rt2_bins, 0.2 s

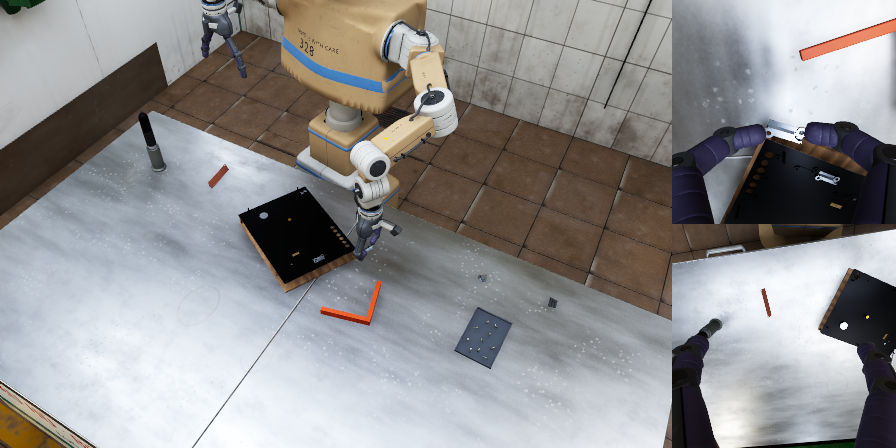R 400 -86 423, 0 0 -100, 0 100 0, 126, tips 0 -74 146, 0 74 147. L 442 447 97, 0 1 -100, 99 15 0, 29, tips 0 24 130, 0 -22 131. Base. Camera 1216 989 1270, -50 -43 -75, -64 77 0

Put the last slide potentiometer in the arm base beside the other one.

0 128 128 128 128 128 128 0 128 128 128 128 128 128 141 99 128 127 128 117 225 128 128 128 128 128 128 128 128 128
